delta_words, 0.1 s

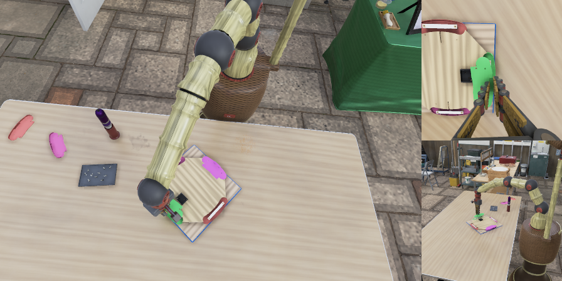R -110 884 144, 0 100 0, -65 0 -76, 9. Base. Camera 959, 7 89 45, 100 -8 0

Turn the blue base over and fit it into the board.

R right 3 down 14 near 13 cw 3 close 2
